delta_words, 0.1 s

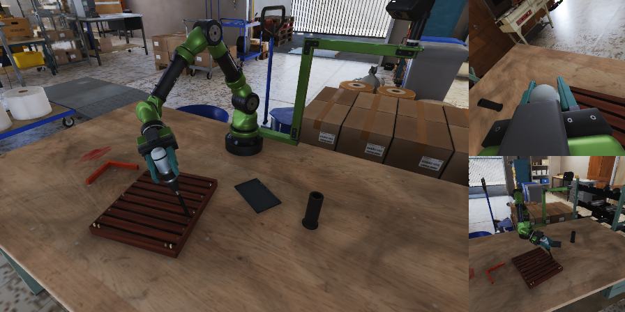R -171 383 508, 36 40 -85, -93 26 -27, 41. Camera 586, 0 54 84, 100 -1 0

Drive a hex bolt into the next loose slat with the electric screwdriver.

R right 25 up 4 away 3 tipaway 3 tipleft 7 close 10
